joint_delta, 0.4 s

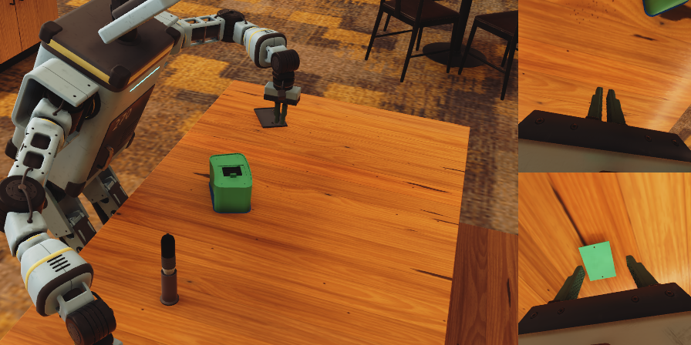R joints 88 76 -85 52 -82 71 -14, 409 -719 811, 1 0 -100, -19 -98 0, 75. L joints 100 70 -81 111 84 -88 130, 449 381 912, 0 0 -100, -100 -1 0, 9. Torso joints 430. Base. Camera 921 -1428 1923, -24 80 -55, 95 32 6

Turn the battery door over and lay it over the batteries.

R496499500500500494502500 L500500501500500499500501
